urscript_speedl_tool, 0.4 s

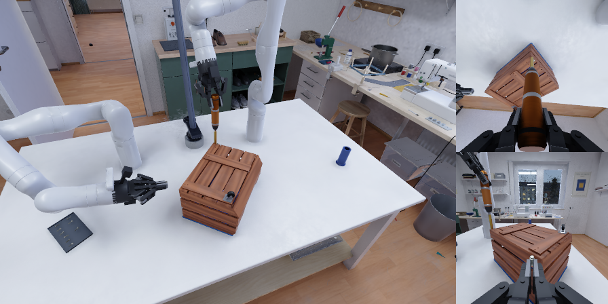R -219 624 555, 92 15 35, 36 0 -93, 2. L -38 438 824, 23 88 -42, 88 0 48, 31. Camera 807, 2 64 77, 100 -3 0

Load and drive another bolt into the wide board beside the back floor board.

speedl(in_tool([0.000, 0.000, 0.000, 0.00, 0.00, 0.00]), a=5) # right
rq_move(250) # right
speedl(in_tool([-0.012, 0.000, -0.019, 0.00, 0.00, 0.00]), a=5) # left
rq_move(252) # left
